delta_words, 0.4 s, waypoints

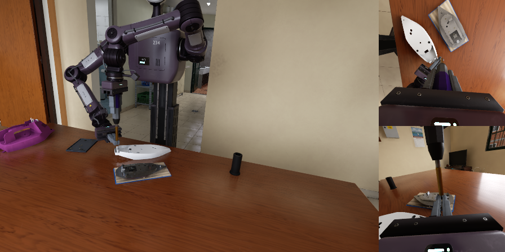R -292 395 861, 62 12 -78, -78 0 -62, 3. L -285 246 853, 0 100 0, -28 0 -96, 29. Base. Camera 493, 3 32 95, 100 -8 0

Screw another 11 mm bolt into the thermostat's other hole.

R right 1 near 1 tipnear 5 tipright 4 open 3 L down 2 tipaway 0 close 29 B500500500
